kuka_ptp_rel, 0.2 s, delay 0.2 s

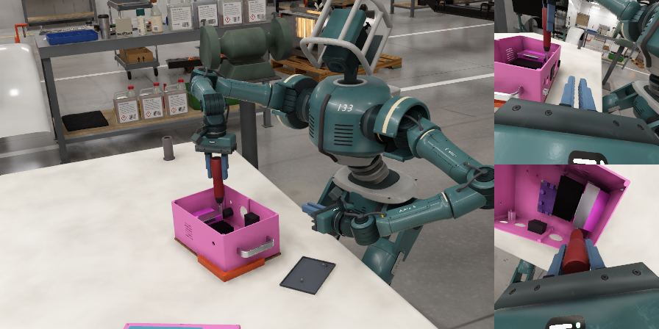R joints 109 35 -98 100 -75 89 33, 456 -128 189, 2 2 -100, 50 -87 0, 34. L joints 61 73 -85 113 -10 53 -108, 351 135 135, -9 -99 -9, -100 9 0, 9. Torso joints 287. Base. Camera 1348 1114 833, -58 -72 -38, -76 64 -5

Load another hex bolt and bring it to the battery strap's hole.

R: GRIP(0.3)
L: GRIP(9.5)
